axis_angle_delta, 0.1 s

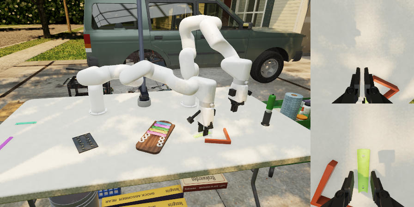R 467 270 797, 1 0 -100, -97 -26 -1, 34. L 375 497 871, 1 -5 -100, 97 26 0, 8. Camera 1308 -144 1360, -90 16 -41, 17 99 0

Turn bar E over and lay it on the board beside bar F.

right position: 0.0 0.0 -0.1
left position: 0.0 0.0 0.0; gripper: 0.9
